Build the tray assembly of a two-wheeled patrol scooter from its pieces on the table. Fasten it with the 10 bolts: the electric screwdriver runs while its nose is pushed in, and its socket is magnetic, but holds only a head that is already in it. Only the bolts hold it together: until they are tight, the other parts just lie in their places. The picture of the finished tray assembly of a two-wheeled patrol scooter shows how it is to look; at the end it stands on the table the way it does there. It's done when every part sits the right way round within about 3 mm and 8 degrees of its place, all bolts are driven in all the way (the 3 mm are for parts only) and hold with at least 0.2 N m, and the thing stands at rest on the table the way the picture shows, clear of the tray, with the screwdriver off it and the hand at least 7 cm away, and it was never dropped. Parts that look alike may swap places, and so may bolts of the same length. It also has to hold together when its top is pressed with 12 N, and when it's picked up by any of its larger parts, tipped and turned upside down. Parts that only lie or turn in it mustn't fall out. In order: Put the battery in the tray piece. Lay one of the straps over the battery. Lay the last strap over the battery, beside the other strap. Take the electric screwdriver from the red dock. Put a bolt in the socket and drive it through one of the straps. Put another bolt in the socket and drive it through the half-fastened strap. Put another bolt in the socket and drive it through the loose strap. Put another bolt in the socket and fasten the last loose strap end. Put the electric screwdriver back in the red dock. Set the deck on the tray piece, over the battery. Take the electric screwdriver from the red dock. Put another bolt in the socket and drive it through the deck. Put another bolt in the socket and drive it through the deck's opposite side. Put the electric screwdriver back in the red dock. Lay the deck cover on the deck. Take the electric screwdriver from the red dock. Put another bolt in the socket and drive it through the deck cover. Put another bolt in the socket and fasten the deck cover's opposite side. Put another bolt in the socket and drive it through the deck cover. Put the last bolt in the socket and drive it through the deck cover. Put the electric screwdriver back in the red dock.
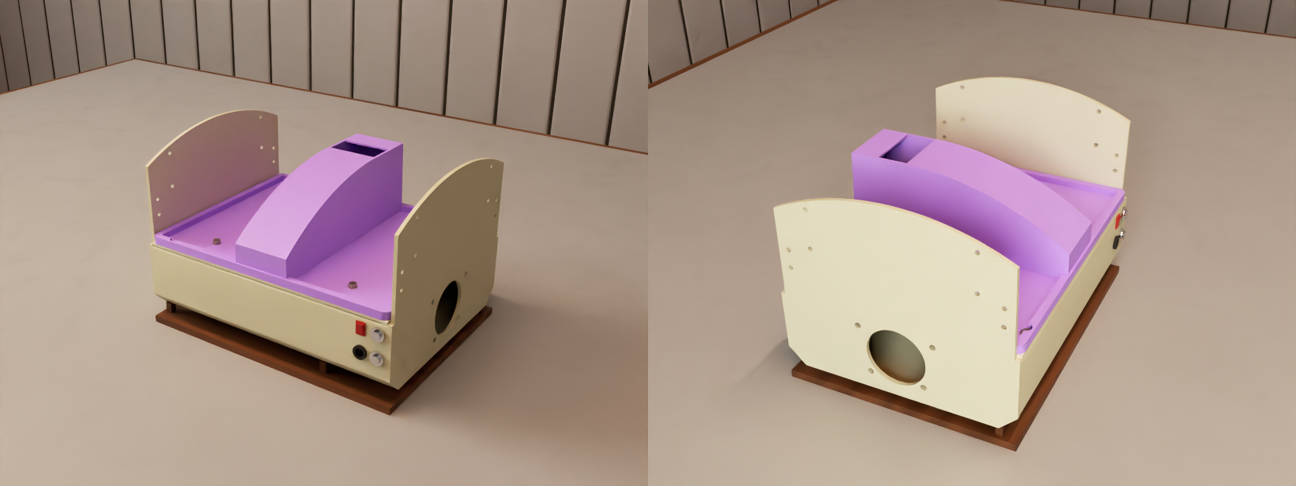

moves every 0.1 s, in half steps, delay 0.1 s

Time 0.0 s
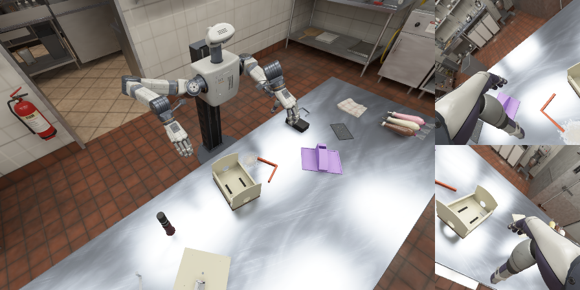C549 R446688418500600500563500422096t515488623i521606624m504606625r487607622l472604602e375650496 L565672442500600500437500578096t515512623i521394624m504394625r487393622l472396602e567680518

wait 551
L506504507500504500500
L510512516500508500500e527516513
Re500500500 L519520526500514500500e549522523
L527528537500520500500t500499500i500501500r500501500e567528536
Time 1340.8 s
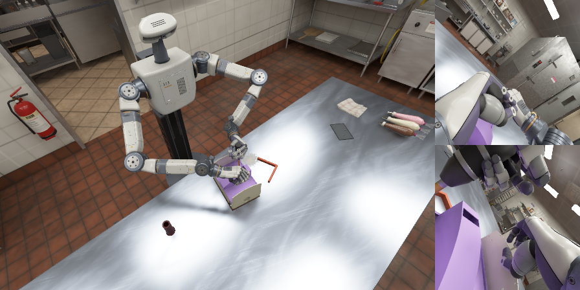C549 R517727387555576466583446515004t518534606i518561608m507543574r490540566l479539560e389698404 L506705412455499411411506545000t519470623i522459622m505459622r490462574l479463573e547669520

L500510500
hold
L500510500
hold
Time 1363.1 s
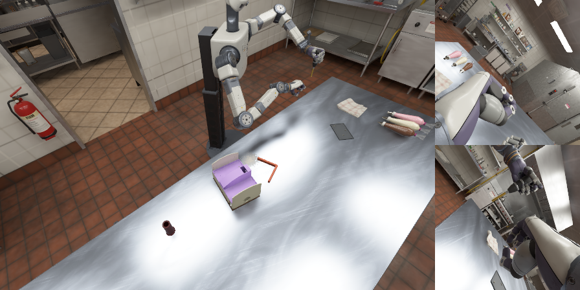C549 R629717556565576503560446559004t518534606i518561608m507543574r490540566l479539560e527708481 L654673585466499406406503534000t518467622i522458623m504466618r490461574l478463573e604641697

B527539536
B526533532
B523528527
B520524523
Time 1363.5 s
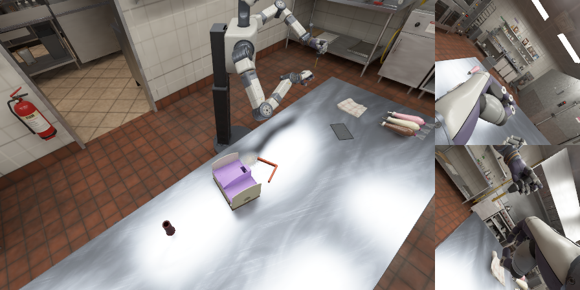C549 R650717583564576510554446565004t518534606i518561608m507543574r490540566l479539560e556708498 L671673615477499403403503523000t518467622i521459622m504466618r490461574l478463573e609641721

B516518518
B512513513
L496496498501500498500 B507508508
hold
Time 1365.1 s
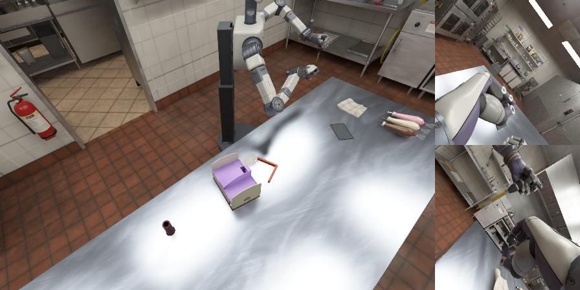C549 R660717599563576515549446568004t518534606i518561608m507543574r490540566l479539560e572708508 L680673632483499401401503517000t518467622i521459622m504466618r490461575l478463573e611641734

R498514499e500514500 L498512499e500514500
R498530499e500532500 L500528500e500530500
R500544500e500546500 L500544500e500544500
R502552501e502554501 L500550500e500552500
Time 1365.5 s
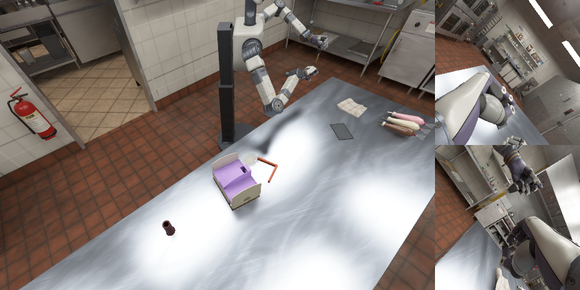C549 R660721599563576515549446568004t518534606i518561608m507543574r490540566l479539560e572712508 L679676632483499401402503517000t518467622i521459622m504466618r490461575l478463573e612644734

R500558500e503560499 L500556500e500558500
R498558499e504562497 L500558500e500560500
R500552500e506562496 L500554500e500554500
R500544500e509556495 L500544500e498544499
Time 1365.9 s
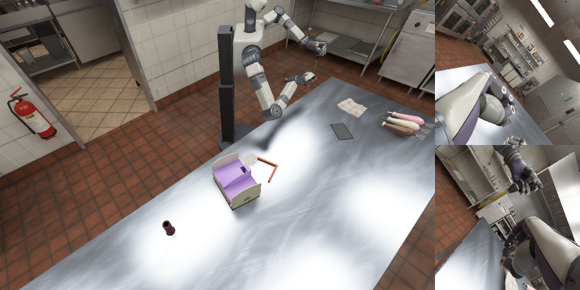C549 R660733599563576515549446568004t518534606i518561608m507543574r490540566l479539560e571723508 L680689632483499401402503517000t518467622i521459622m504466618r490461575l478463573e612657734

R498532499e510546494 L498532499i494516490
R498516499e510528494 L498514499
Le501498498
hold
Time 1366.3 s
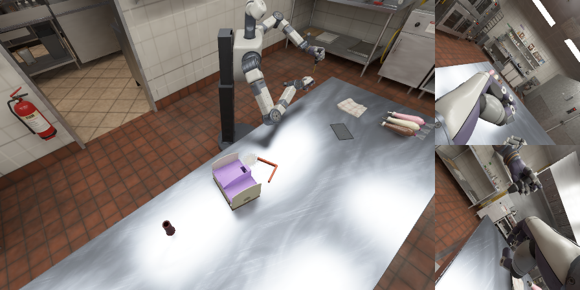C549 R660740599563576515549446568004t518534606i518561608m507543574r490540566l479539560e572731508 L680696632483499401401503517000t518467622i522459622m504466618r490461574l478463573e611665734

hold
Lt503483494
hold
hold
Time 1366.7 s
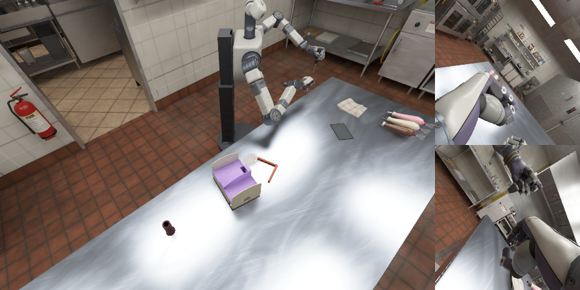C549 R660740599563576515549446568004t518534606i518561608m507543574r490540566l479539560e572731508 L680696632483499401402503517000t518467622i522459622m504466618r490461574l478463573e611664734

Lt504483494
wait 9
R501502494
R505504485501502503500
R511506468501504507500
R516506452499506511500
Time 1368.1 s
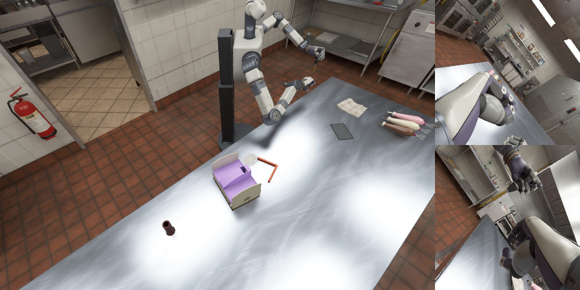C549 R661741597563577514550446568004t518534606i518561608m507543574r490540566l479539560e571730507 L680696632483499401402503517000t518467622i522459622m504466618r490461575l478463573e611664734

R522508435499508513500
R526508422499510515500
R527508413501512516500 Lt504484494
R527508409500512518500
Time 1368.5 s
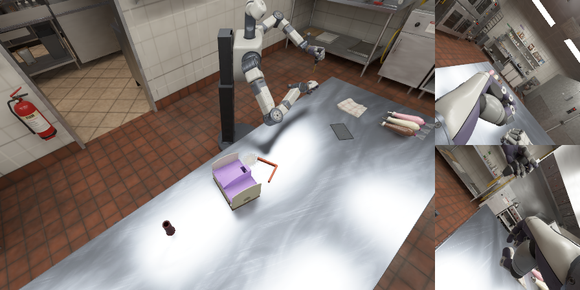C549 R665743584556582511559452565004t518534606i518561608m507543574r490540566l479539560e571723499 L680696632483499401401503517000t518467622i522459622m504466618r490461575l478463573e611664734

R527512409500510518500
R528512407500512518500
R527512409500512518500
R528512407500512520500
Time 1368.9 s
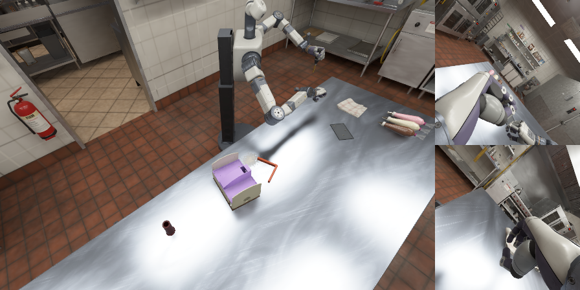C549 R671745561544590506572461558004t518534606i518561608m507543574r490540566l479539560e570710489 L680696632483499401401503517000t518468622i522459622m504466618r490461575l478463573e611664734

R531512406500512520500
R532510409500512518500 Li493517489
R531508411500510518500
R532508409499510517500
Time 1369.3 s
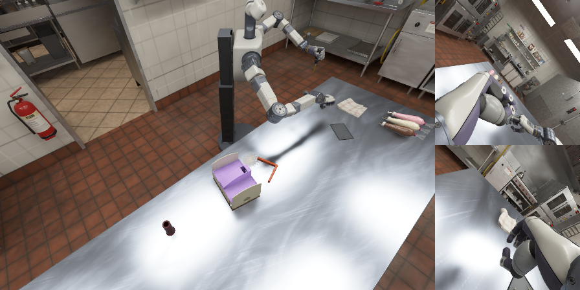C549 R677748543533594504580470552004t518534606i518561608m507543574r490540566l479539560e572703486 L680696632483499401401503517000t518468622i522459622m504466618r490461575l478463573e611664734

R532506409499512517500 Lt504483494
R531508411500512518500
R533510412500512518500
R533512412500512520500
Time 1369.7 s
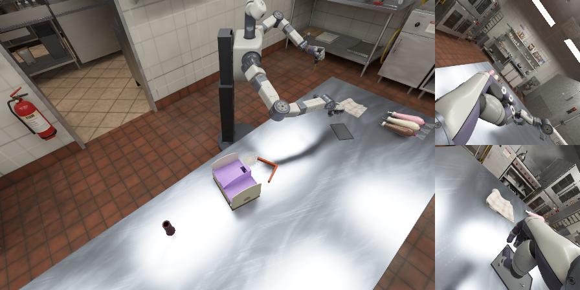C549 R683750524520598502587481545004t518534606i518561608m507543574r490540566l479539560e575699486 L680696632483499401401503517000t518468622i522459622m504466618r490461575l478463573e611664734

R530514412499512517500
R527518415499512515500
R522522429499510515500
R519524445499508513500
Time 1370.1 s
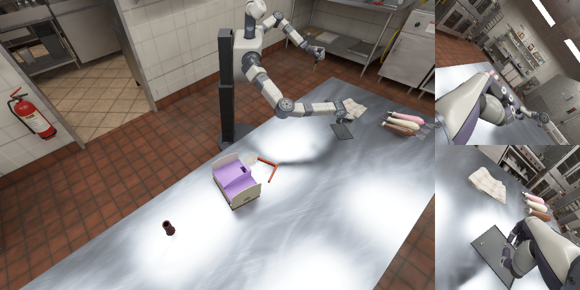C549 R689753505507600501593493537004t518534606i518561608m507543574r490540566l479539560e583699490 L680696632483499401401503517000t518468622i522459622m504466618r490461575l478463573e611664734

R513526462
R507524475498504504500
R502520486
R500512491
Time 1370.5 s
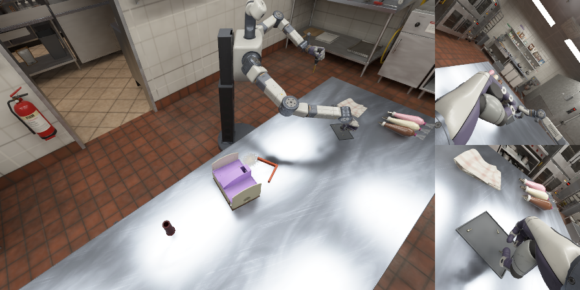C549 R692759495500600500594500533004t518534606i518561608m507543574r490540566l479539560e590700496 L680696632483499401401503517000t518468622i522459622m504466618r490461574l478463573e611664734

R498506495
hold
hold
R500500500
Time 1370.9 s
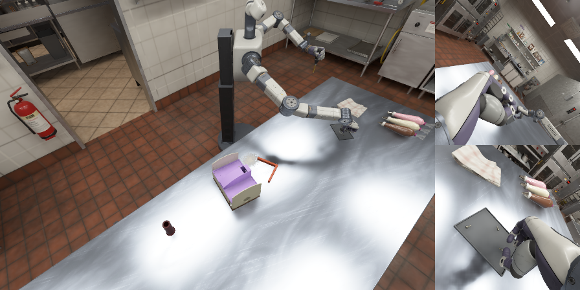C549 R692761494500600500594500533004t518534606i518561608m507543574r490540566l479539560e590700496 L680696632483499401401503517000t518468622i522459622m504466618r490461574l478463573e611664734

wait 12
R500504500
R501510498
R501518498500502500500
R501522498
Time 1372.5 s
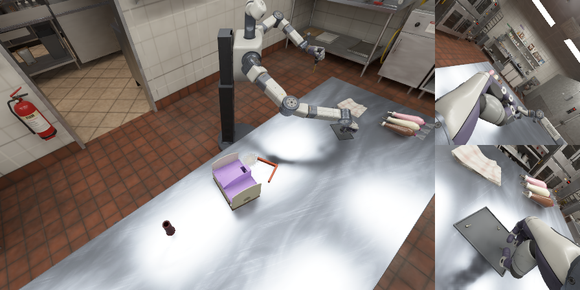C549 R692763494500600500595500532004t518534606i518561608m507543574r490540566l479539560e591701497 L680696632483499401401503517000t518468622i522459622m504466618r490461575l478463573e611664734

R501524498
R501522498500502500500
R500516500
R500512500
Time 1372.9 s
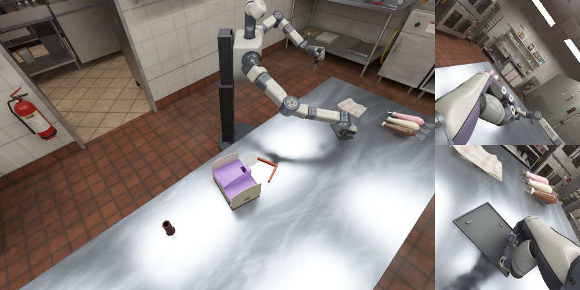C549 R693767494500600500595500531004t518534606i518561608m507543574r490540566l479539560e592703499 L680696632483499401401503517000t518468622i522459622m504466618r490461575l478463573e611664734

R498508499
R498504499 Li493517489
R498502499
hold
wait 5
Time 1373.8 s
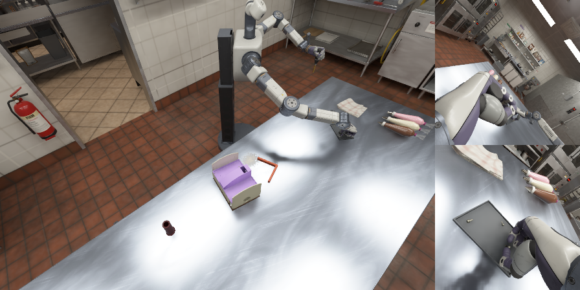C549 R693768494500600500595500531004t518534606i518561608m507543574r490540566l479539560e592703499 L680696632483499401402503517000t518468622i521459622m504466618r490461574l478463573e611664734

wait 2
Rt500502500i500498500
Rt500505500i501495500
hold
Rt500503500i501495500
Ri500496500 Lt504484495
Rt500501500i500496500
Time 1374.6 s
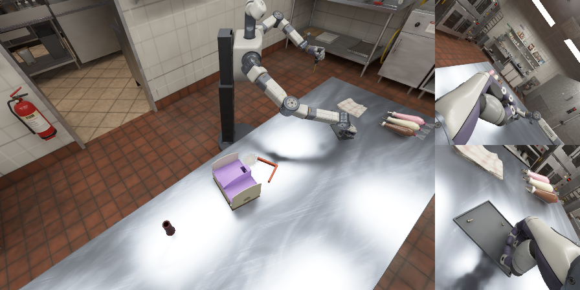C549 R692768494500600500595500531000t518538606i519555607m507543574r490540566l479539560e592703499 L680696632483499401402503517000t518468622i521459622m504466618r490461574l478463573e611664734

Rt500501500i500496500
Rt500503500 Lt504483494
Rt500500499i500499500
Rt500501499m500500499r500500498l500500499
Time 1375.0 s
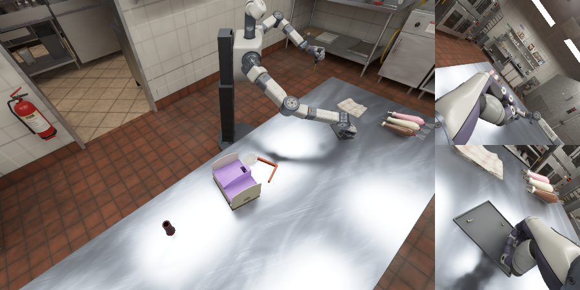C549 R693768494500600500595500531000t518539607i519552608m507543574r490540566l479539560e592703499 L680696632483499401402503517000t518468623i521460622m504466618r490461574l478463573e611664734

Rm500500498l500500498 L500500500
Ri500499499m500500497r500500498
Rr500501498l500501498
hold
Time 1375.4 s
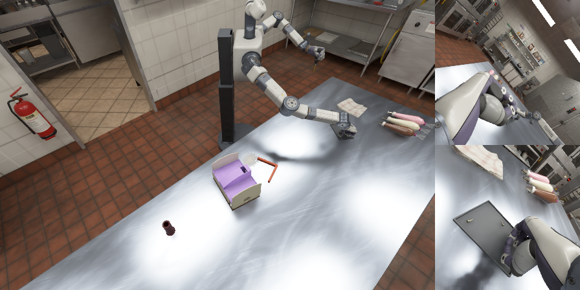C549 R692768494500600500595500531000t518539606i519552608m507544572r490540564l479539558e592703499 L680696632483499401402503517000t518468623i521460622m504466618r490461574l478463573e611664734

hold
Rt500501500
Rm500500499
hold
hold
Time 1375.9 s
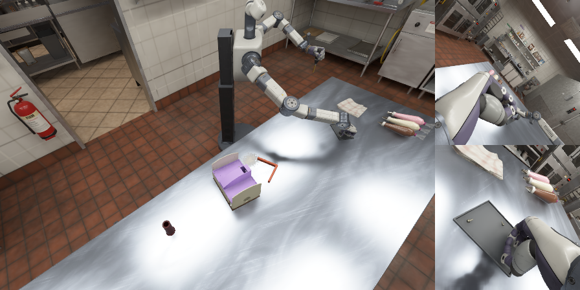C549 R692768494500600500595500531000t518539606i519552607m507544570r490541563l479540557e592703499 L680696632483499401401503517000t518468623i521460622m504466618r490461574l478463573e611664734

hold
hold
hold
hold
hold
hold
Ri500498499
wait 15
L499498497
L499498493498502504500
R500498500 L498498486495504506500e507512494
R503494499 L498498477493506510500
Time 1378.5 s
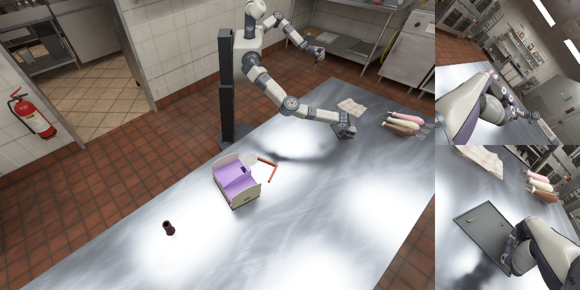C549 R692768494500600500595500531000t518539606i519552608m507544570r490541563l479540557e592703499 L679696631482496402402502518000t518468623i521460622m504466618r490461574l478463573e612665733

R502488501 L497498470489506515500
R499482502500498500500 L494498462483508518500
R496478505496498498500 L493502455481512522500
R491472515489496495500e471486467 L494500451480512524500
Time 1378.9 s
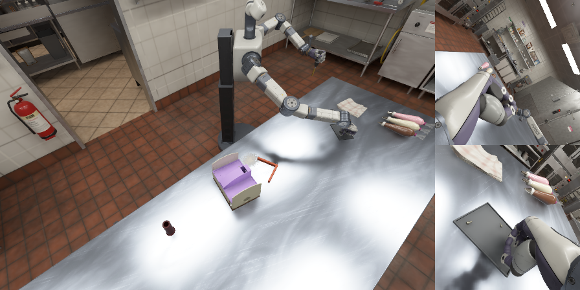C549 R692765494500600500595500532000t518539606i519552608m507544570r490541563l479540557e592702498 L678695624478484404403493524000t518468623i521460622m504466618r490461574l478463573e616667730

R481470531483490490500 L495498449477512525500
R475470548476486486500 L493496450477512525500
R469474565466482482500 L492494452478512523500
R463478580459478479500 L488498450479512526500e530516459
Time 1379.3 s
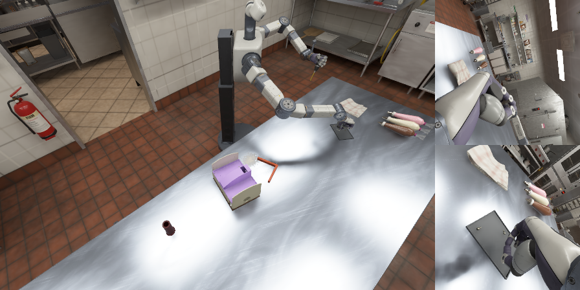C549 R689759501509598484592498539000t518539606i519552608m507544570r490541563l479540557e584699491 L677694613474463411409480535000t518468623i521460622m504466618r490461574l478463573e622671723

R458480589456474475500 L489498448479512526500
R457482590455474474500 L487496448479512526500
R456480588455474474500 L488494450477512525500
R456482588453474473500 L488498450477512525500
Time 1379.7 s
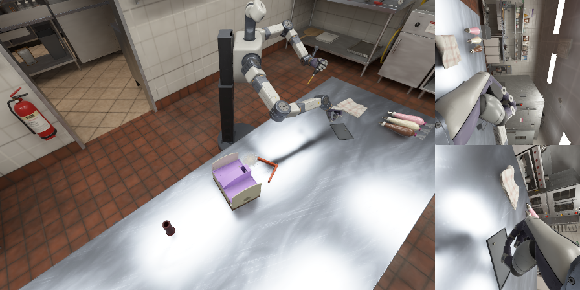C549 R681755519532584457582498556000t518539606i519552608m507544570r490541563l479540557e576700486 L675693603475444421417471548000t518468623i521460622m504466618r490461574l478463573e628676714

R460482585453474473500 L491498449477514525500
R459484582453474473500e499526517 L491498449477512525500
R458486580453474473500 L492496447477512525500
R458490580453476473500 L489494448480512524500
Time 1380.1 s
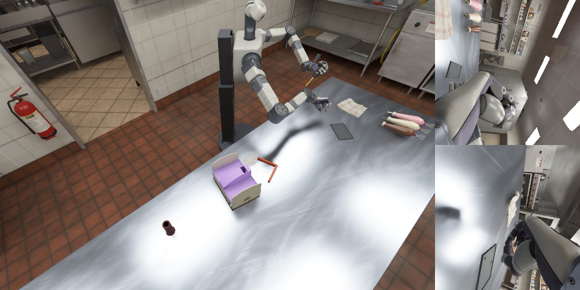C549 R672750537556557440570505571000t518539606i519552608m507544570r490541563l479540557e574706488 L673692592480426436428466561000t518468623i521460622m504466618r490461574l478463573e633682704

R457490582453476473500 L487492452481512522500
R459484582455476474500 L492492461484508519500
R462482575457478478500 L494494471489506515500
R468486564463482480500e516520523 L496498480491506509500
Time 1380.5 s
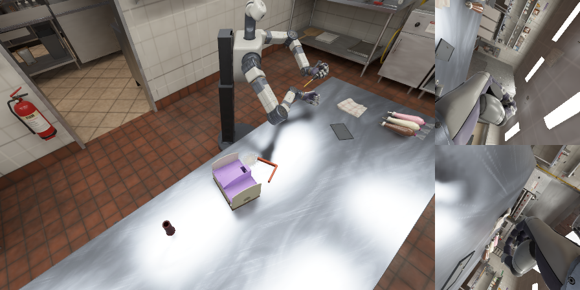C549 R664745554575523439559519579000t518539606i519552607m507544570r490541563l479540557e575714493 L671690583487416448439465571000t518468623i521460622m504466618r490461574l478463573e635688694

R476490546472486485500 L499498488495504506500
R486494529481490489500
R491498518488494492500
R496500509495496497500 L498498499
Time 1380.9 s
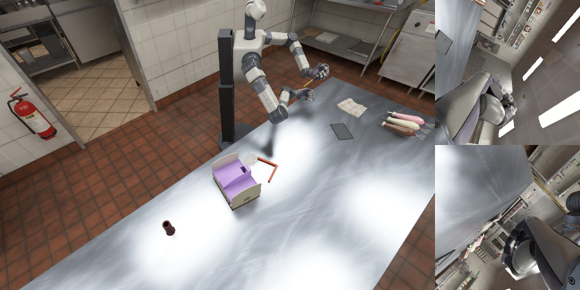C549 R660743563582504443554528580000t518539606i519552607m507544570r490541563l479540557e577717497 L671690581489414451442466574000t518468623i521460622m504466618r490461574l478463573e636689691

hold
L500498500499500502500
hold
hold
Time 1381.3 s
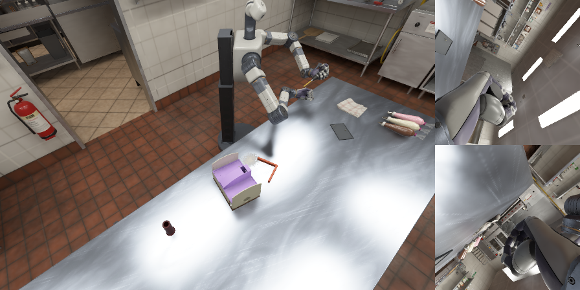C549 R660743564583503444553529580000t518539606i519552607m507544570r490541563l479540557e577718497 L671690581489413451442466574000t518469623i521460622m504466618r490461574l478463573e636690691

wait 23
L498496499503498499500
L498492499505496494500
L498484499508490488500
L497476496513486482500
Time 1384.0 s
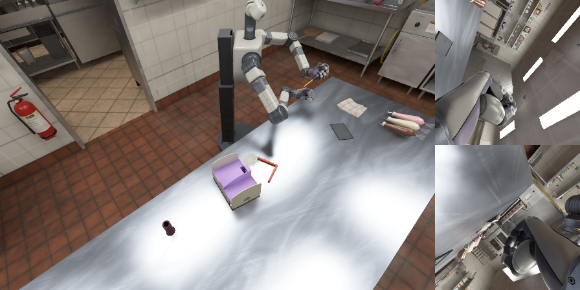C549 R660743564583503444553529580000t518539606i519552607m507544570r490541563l479540557e577718497 L671690581488415449440466572000t518469623i521460622m504466618r490461574l478463573e636689691

L496470494518480475500
L492464489522476468500e500472513
L487466485526472464500
L481474480527470462500
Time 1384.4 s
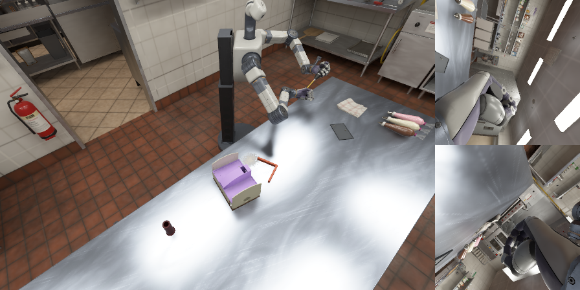C549 R660743564583503444553529580000t518539606i519552607m507544570r490541563l479540557e577717497 L670684579481424437424470558000t518469623i521460622m504466618r490461574l478463573e636685694

L474486475528470460500
L468496474528470460500e504490495
L464508472527472462500
L463518470525474465500
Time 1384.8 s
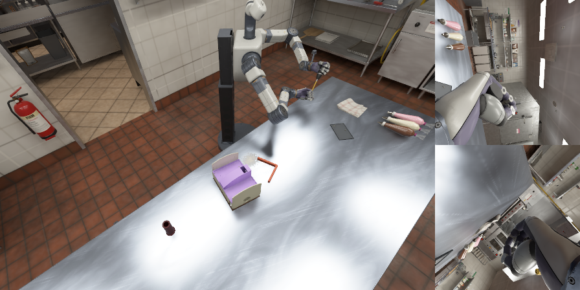C549 R660743564583503444553529580000t518539606i519552607m507544570r490541563l479540557e577717497 L664682574478445419407486535000t518469623i521460622m504466618r490461574l478463573e636683695

L467524471521478470500
L474528475516482475500
R500500500 L483528479512488484500
L492526485506494492500
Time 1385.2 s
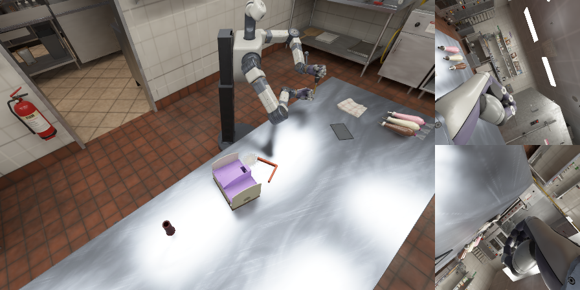C549 R660743564583503444553529580000t518539606i519552607m507544570r490541563l479540557e578718497 L658688567482463409402504518000t518469623i521460622m504466618r490461574l478463573e637683690

L495520491503498495500
L498516495
L499510497
L498504499502500501500
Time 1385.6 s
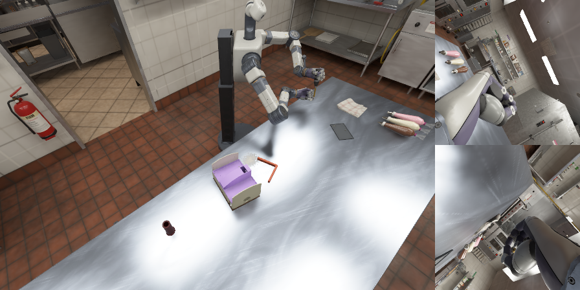C549 R660743564583503444553529580000t518539606i519552607m507544570r490541563l479540557e577718497 L657693565483467407402508515000t518469623i521460622m504466618r490461574l478463573e637686687

L500500500
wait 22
Lt503483494
hold
L499500497
L497502496
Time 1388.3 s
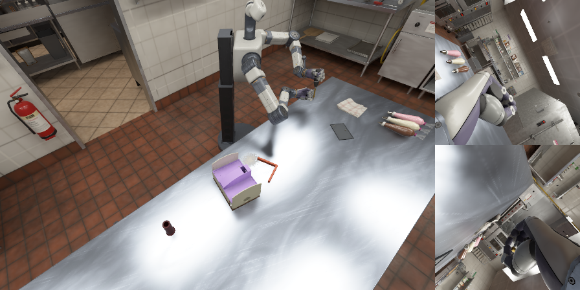C549 R660743564583503444553529580000t518539606i519552607m507544570r490541563l479540557e578718497 L657694565483467407401508515000t517469623i521460622m504466618r490461574l478463573e637687687

L497502496t504482494
hold
L501500498
L500502500
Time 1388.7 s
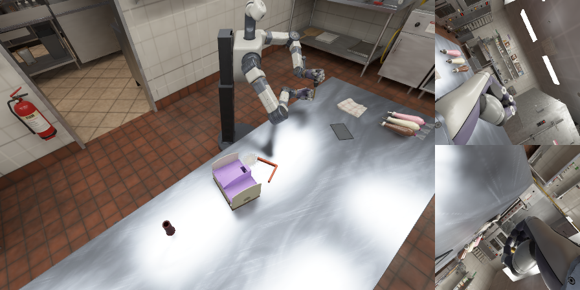C549 R660743564583503444553529580000t518539606i519552607m507544570r490541563l479540557e578718497 L656694564483467407401508515000t517469623i521460622m504466618r490461574l478463573e637687687

hold
L500500500
hold
L498500499
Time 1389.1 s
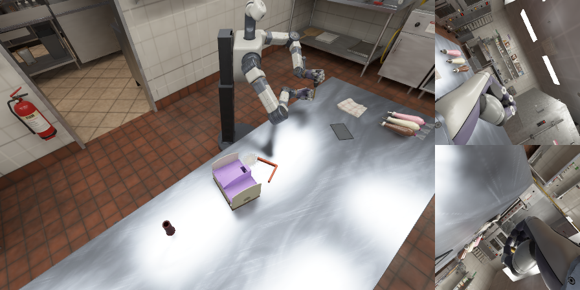C549 R660743564583503444553529580000t518539606i519552607m507544570r490541563l479540557e578718497 L657695564483467407401508515000t517469623i521460622m504466618r490461574l478463573e637687687

hold
L498500499
L500500500
L500502500
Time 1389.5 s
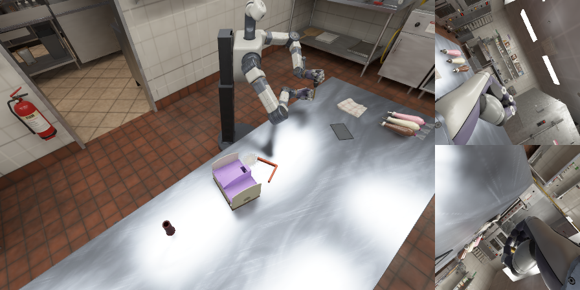C549 R660743564583503444553529580000t518539606i519552607m507544570r490541563l479540557e577718497 L656695564483467407401508515000t517469623i521460622m504466618r490461574l478463573e637688687

L499502497
R500498500 Lt505482494
L499500497
L500498500
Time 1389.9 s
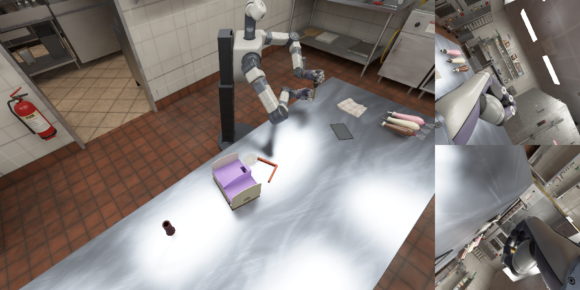C549 R660743564583503444553529580000t518539606i519552608m507544570r490541563l479540557e577718497 L656695564483467407401508515000t518469623i521460622m504466618r490461574l478463573e637688686

hold
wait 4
L497498501
L497496501
Lt504482494
